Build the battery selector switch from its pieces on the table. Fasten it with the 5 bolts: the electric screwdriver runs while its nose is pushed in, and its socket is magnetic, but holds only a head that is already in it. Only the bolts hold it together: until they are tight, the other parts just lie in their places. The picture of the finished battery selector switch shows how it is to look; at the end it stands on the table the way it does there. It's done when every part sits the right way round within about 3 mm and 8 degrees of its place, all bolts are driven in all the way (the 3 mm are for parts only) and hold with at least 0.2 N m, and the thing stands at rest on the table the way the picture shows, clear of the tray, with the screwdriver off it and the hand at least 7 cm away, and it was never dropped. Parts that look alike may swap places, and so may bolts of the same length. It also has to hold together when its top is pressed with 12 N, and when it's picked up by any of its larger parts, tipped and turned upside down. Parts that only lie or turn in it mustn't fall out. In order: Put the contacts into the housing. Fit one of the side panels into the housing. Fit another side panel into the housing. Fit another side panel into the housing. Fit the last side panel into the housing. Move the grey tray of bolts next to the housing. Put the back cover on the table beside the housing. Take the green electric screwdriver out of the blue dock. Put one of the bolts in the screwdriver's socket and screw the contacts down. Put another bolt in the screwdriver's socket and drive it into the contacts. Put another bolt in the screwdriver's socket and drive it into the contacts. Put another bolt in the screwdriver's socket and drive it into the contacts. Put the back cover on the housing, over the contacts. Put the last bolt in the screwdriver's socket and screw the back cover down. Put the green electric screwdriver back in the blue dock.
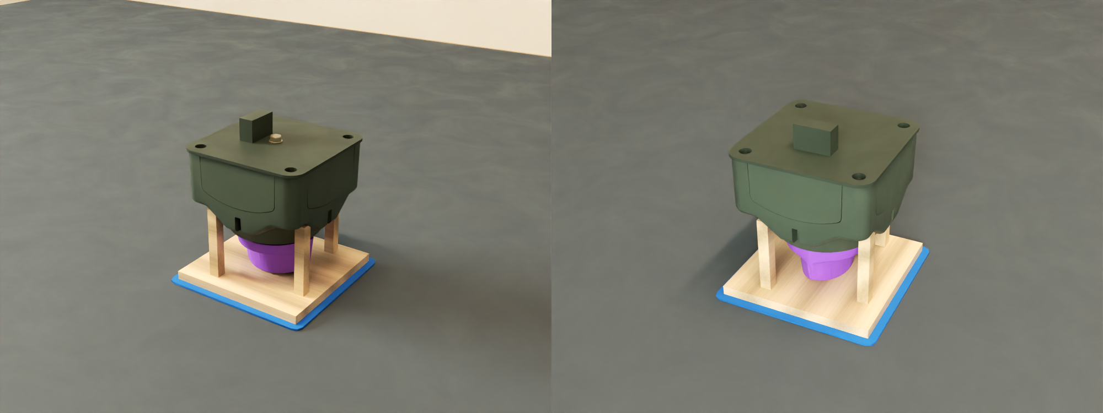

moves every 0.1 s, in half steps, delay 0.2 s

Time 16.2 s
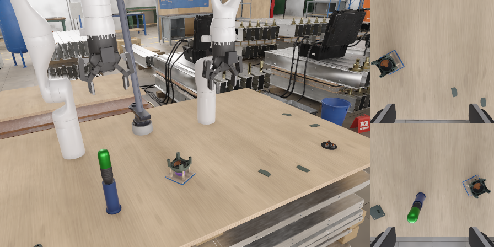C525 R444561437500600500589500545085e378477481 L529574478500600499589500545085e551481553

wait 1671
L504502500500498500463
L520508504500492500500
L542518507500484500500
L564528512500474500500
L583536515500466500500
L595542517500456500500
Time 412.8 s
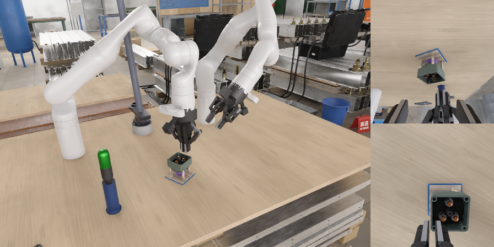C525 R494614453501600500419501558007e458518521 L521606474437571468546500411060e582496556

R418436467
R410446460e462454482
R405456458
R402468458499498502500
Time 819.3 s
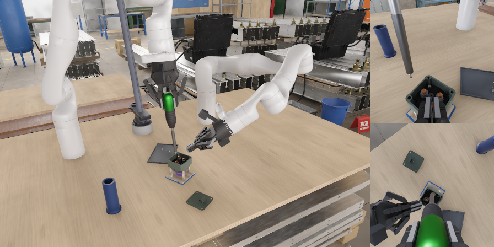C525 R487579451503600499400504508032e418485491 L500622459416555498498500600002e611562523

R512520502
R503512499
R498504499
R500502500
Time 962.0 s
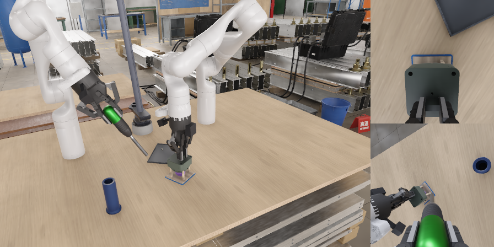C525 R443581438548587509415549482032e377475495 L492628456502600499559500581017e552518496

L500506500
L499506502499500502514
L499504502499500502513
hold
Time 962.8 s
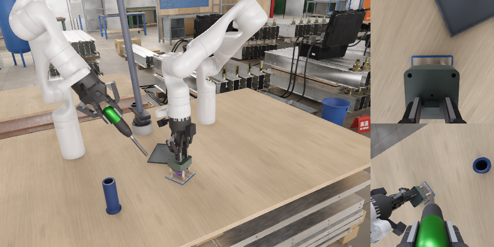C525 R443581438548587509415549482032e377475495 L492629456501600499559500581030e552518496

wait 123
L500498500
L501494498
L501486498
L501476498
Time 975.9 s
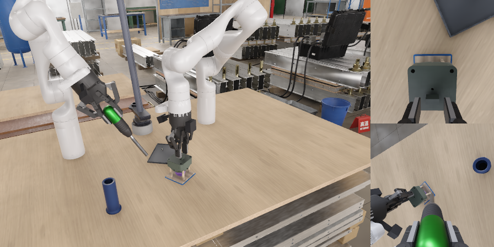C525 R443581438548587509415549482032e377475495 L492624456501600498559501580026e553516498

L462510582502532501500
L460520583502534501500
L458522577500534500500
L464524576500534500500
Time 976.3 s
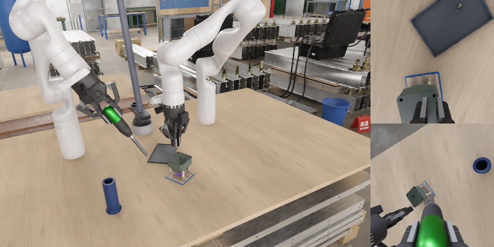C525 R443581438548587509415549482032e377475495 L486622470501600499572500569009e552513500

L466528575502534501500e480508487
L464534574502534501500
L464536571502532501500
L467536562502526501500
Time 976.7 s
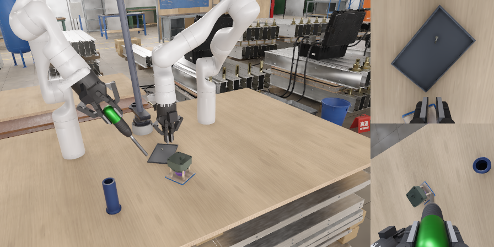C525 R443581438548587509415549482032e377475495 L478628486501600499587500549009e546512499

L478536545502518501500
L485530528501512503500
R499498502499500497500 L494524515499506502500
L496512507
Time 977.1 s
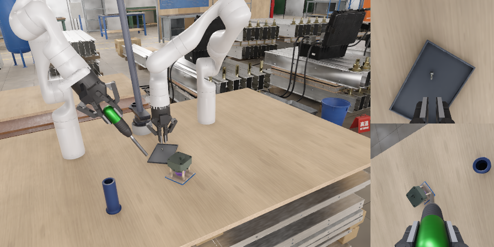C525 R443581438548587509415549482032e377475495 L471635499500600500595500532009e538515495

hold
hold
hold
hold
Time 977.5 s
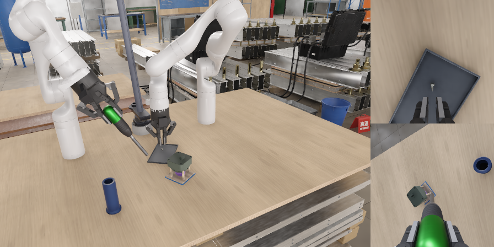C525 R443581439549587509415550482032e376475495 L470639501500600499596501529009e536516494

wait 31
L500502500
L500510500
L500518500
L501526498
L501528498e495522484
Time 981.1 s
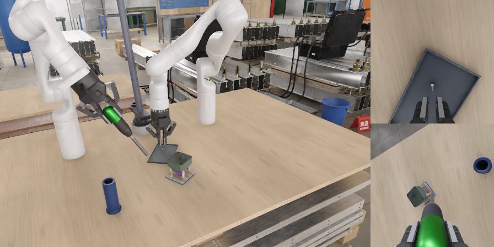C525 R443581439549587509415550482032e376475495 L470640501500600499596501529009e536517493

L500524500
L500518500500498500500
L498510499
L500508500500500500500
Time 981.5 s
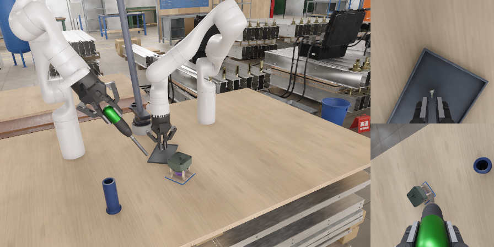C525 R443581439549587509415550482032e376475495 L470645500500600499596500529009e534520490

L500506500
L502504501
L502502501
L502502501500500500496
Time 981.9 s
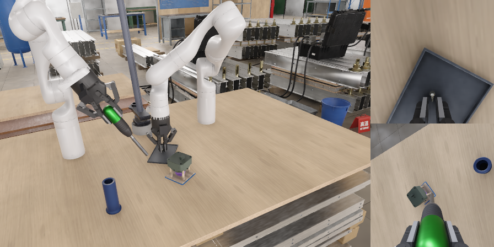C525 R443581439549587509415550482032e376475495 L470647501500600500596500529009e534521489

hold
L500502500
hold
hold
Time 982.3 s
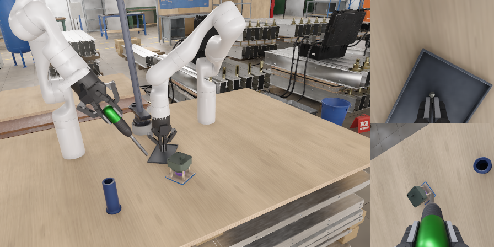C525 R443581439549587509415550482032e376475495 L471647501500600500596500529002e534521489

L498502499500500500497
hold
hold
L500502500
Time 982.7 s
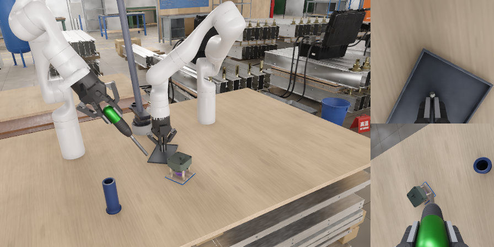C525 R443581439549587509415550482032e376475495 L470647501500600500596500529001e534521489

hold
hold
hold
hold
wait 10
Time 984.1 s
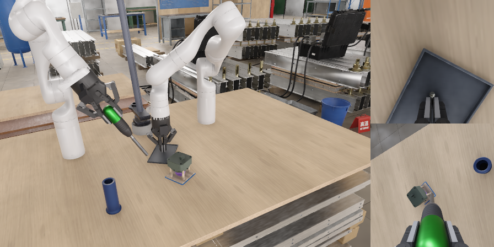C525 R443581439549587509415550482032e376475495 L470647501500600500596500529001e534521489

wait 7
L500500500
L500498500
L500492500
L498482499
L499468490500494504500
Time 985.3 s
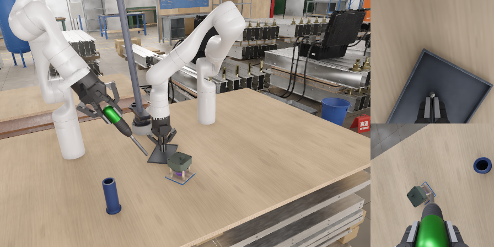C525 R443581439549587509415550482032e376475495 L470646501500600500596500529001e534521489

L498452478498486508500
L499446461499472515500
L498452444500458525500
L502464433502448530500
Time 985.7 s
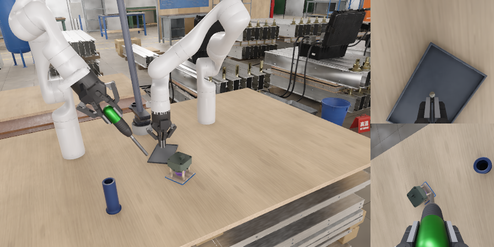C525 R443581439549587509415550482032e376475495 L470637496494600498592506539001e541515495

L501470430503446533500e591508529
L500476432506446535500
L500482436510446535500
L500484436512448536500
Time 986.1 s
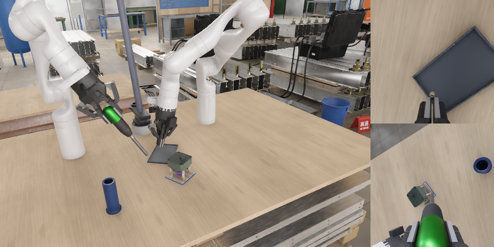C525 R443581439549587509415550482032e376475495 L470631484476597494571522567001e555515500

L500484436514450537500
L500486436518452537500
L499488434520452538500
L501490430523454537500
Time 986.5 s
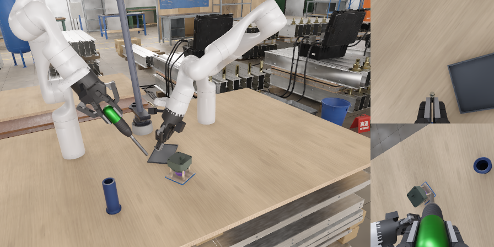C525 R443581439549587509415550482032e376475495 L470627470454588490534528590001e571521504

L502490428525456538500
L501490430526462537500
L501492435524470531500
L500494445517478523500
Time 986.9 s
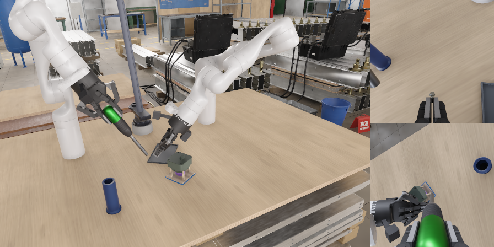C525 R443581439549587509415550482032e376475495 L471625454434574486492512599001e587540504

L500496462512484516500
L497498476506492510500
L500498484503496504500
L500500491
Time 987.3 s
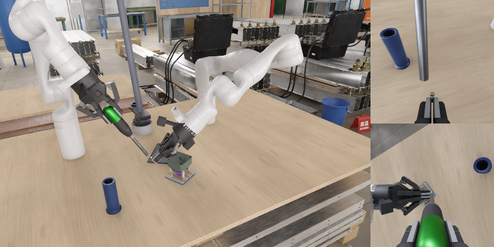C525 R443581439549587509415550482032e376475495 L471624445427566485480500598001e591550502

L499498493
L500500496
L499500497
hold
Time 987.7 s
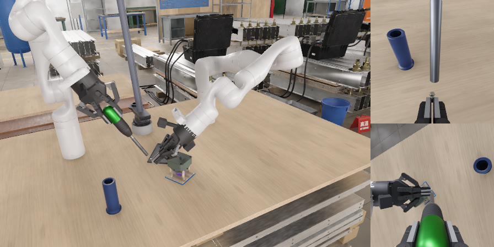C525 R443581439549587509415550482032e376475495 L471624443426566484479500598001e590552501

hold
hold
hold
hold
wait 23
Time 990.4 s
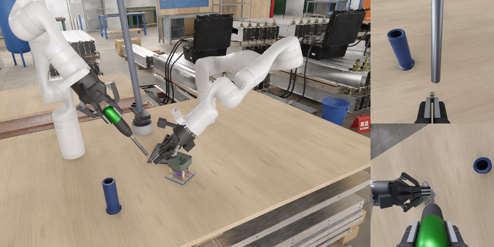C525 R443581439549587509415550482032e376475495 L471624443426566484479500598001e590552501

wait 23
L497498501
L496494503
L494490503
L492490502
L493492501
L496492500
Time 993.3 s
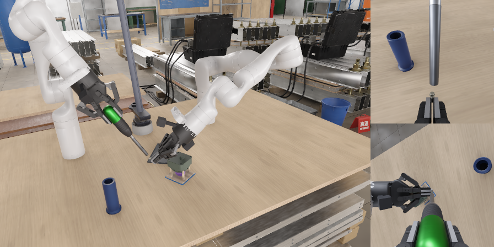C525 R443581439549587509415550482032e376475495 L470623443426566484479500598001e590551501

L498492499
L496494498
hold
L500498500
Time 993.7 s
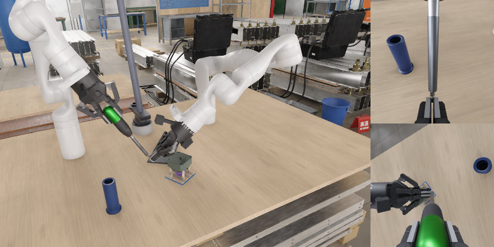C525 R443581439549587509415550482032e376475495 L469621443426566484479500598001e589549501

L500498500
L500496500
hold
L498498499
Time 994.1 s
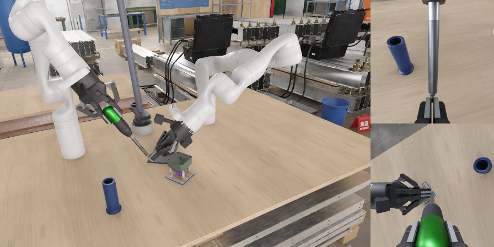C525 R443581439549587509415550482032e376475495 L469620443426566484479500598001e589549501

L500498500
Le504508500
L501498503
L498500504
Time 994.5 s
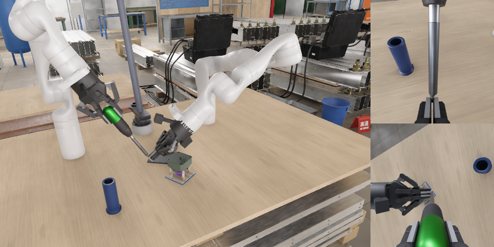C525 R443581439549587509415550482032e376475495 L468620443427566484479500598001e589548501

hold
L497500501
L498500499
L499500497
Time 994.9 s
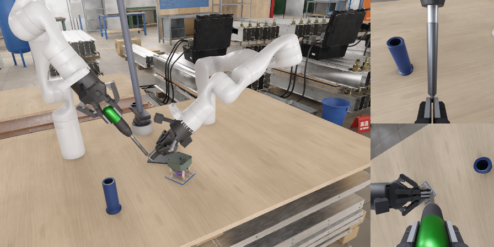C525 R443581439549587509415550482032e376475495 L468620444426566484479500598001e589549501

R501498498
L498496499
hold
hold
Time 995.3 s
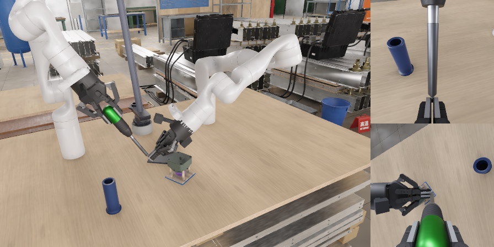C525 R443581439549587509415550482032e376475495 L468620443426566484479500598001e589549501

hold
hold
hold
hold
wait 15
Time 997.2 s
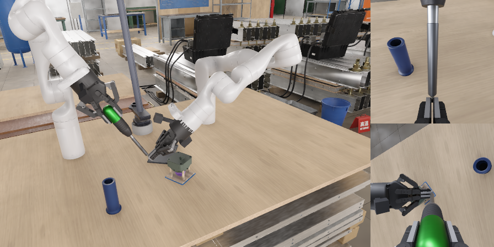C525 R443581439549587509415550482032e376475495 L468620443427566484479500598001e589549501

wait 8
R500500500502504501500
R500502500508516502500
R500502500514526503500
R500502500519532503500
R500500500516530504500
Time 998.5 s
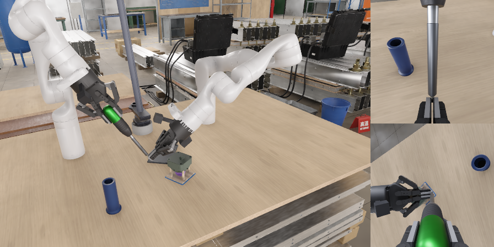C525 R443581439549587509414550491032e376475495 L468620443427566484479500598001e589549501

R500498500510518503500
hold
hold
hold
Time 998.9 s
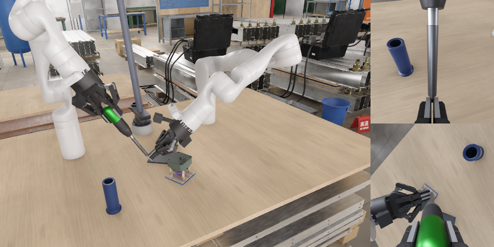C525 R443581439549587509413548510032e377475495 L468619443427566485479500598001e589549501

hold
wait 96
L500500500500500500505
hold
hold
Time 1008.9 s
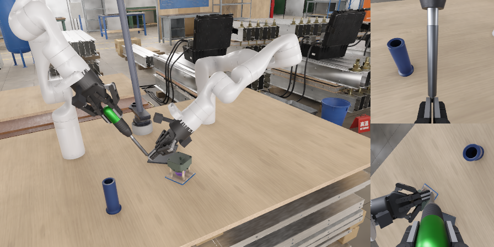C525 R443581439549587509413548510032e377475495 L468620443426566484479500598006e589549501

hold
hold
L502498501
L505496503
R498498499 L510492503
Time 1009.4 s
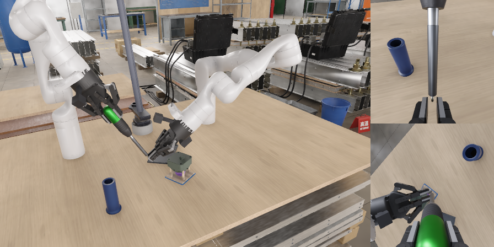C525 R443581439548587509413548510032e377475495 L468620443426566484479500598011e589549501

R496494498 L518488505499500502495
R495490497 L540482515499496502500
R498484499 L563480527498492504500
R511470508499500506500 L580484537496488507500
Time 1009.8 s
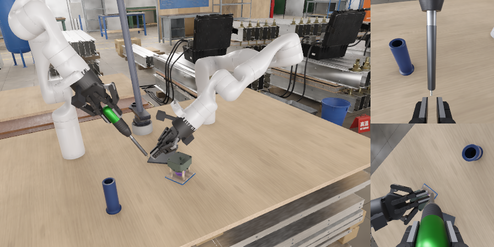C525 R442580438548587509413548510032e377475495 L471617444426565484479500598011e591549503

R529460518498500512500 L586496547497488510500
R547464526496500516500 L581506548498488512500
R557480529498500517500 L571510545499488511500
R564486528498500517500 L564512541498490508500
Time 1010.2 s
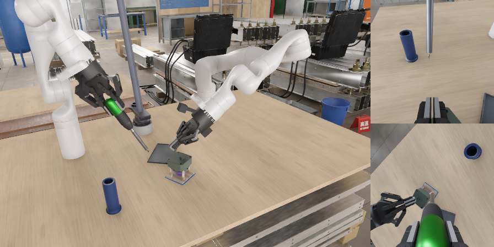C525 R447574441542591508409541509032e375474498 L490615454424560475469501595002e608550524

R567490527497500519500e535502482 L553514536499492506500
R569488528495500518500 L544514533499494506500
R579492531496500520500e565508481 L524518522500496504500
R587496536495498522500 L507522508498496504500
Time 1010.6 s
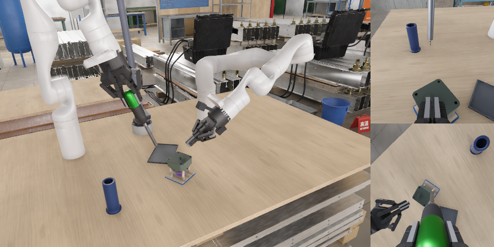C525 R459572446531595506405530509032e379475495 L500618461423556470463501593002e616555537

R586506535494500524500 L492518502
R587512536494500524500 L496508498
R577524530497500523500
R563530523497498519500
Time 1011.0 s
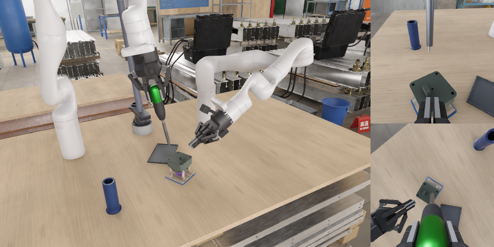C525 R477571453514599502401514508032e395477490 L502621463423554467461501592002e619560542

R545532513498500512500
R529528509498500508500
R513522505
R506512501
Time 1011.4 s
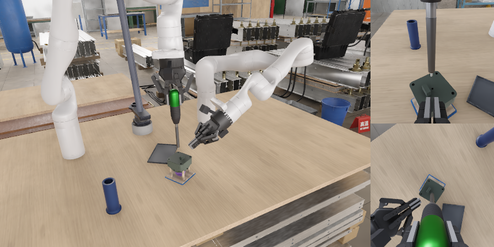C525 R489579458500600499400500508032e417485487 L502621463423554467462501592002e619559542

R502506501500500500500
R500504500
R500502500
R500502500
